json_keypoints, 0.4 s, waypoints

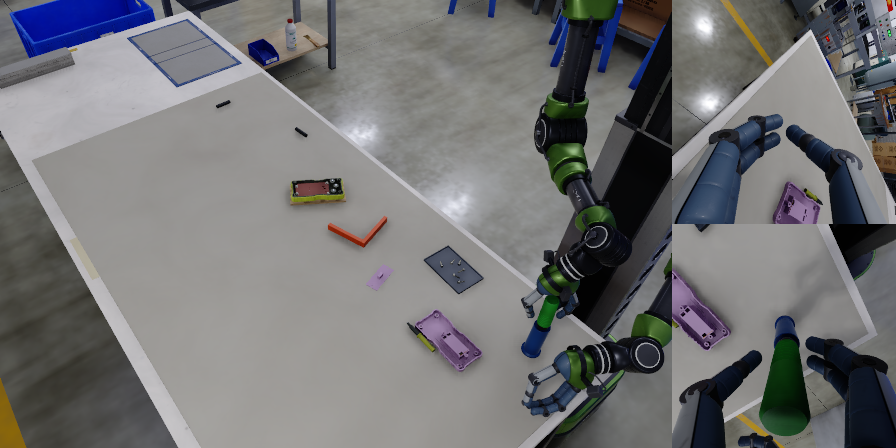R 388 84 921, -1 1 -100, -86 51 2, 48, tips 0 -33 146, 12 32 147, -12 32 147. L 582 208 902, 79 -14 -60, 37 -66 65, 4, tips 0 11 145, 12 -10 147, -12 -11 147. Base. Camera 1222 373 1995, -42 -55 -73, -79 61 0
{"right": {"points": [389.5, 82.4, 1040.9, 417.2, 66.6, 920.3, 358.7, 101.5, 921.5], "thumb": [0.0, -33.2, 145.6], "index": [11.5, 31.6, 146.5], "middle": [-11.5, 32.3, 146.8]}, "left": {"points": [487.0, 225.2, 973.3, 586.4, 200.5, 909.7, 577.4, 216.3, 894.0], "thumb": [0.0, 10.9, 145.5], "index": [11.5, -9.8, 146.6], "middle": [-11.5, -10.6, 147.1]}, "base": [0.0, 0.0, 0.000]}

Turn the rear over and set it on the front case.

{"right": {"points": [389.4, 82.6, 1141.1, 417.0, 66.5, 1020.5, 358.2, 101.6, 1021.8], "thumb": [0.0, -33.3, 145.5], "index": [11.5, 31.5, 146.4], "middle": [-11.5, 32.3, 146.9]}, "left": {"points": [486.9, 225.4, 973.3, 586.5, 200.4, 909.8, 577.2, 216.6, 893.8], "thumb": [0.0, 10.8, 145.0], "index": [11.5, -10.0, 146.6], "middle": [-11.5, -10.6, 146.9]}, "base": [-0.1, 0.0, 0.000]}
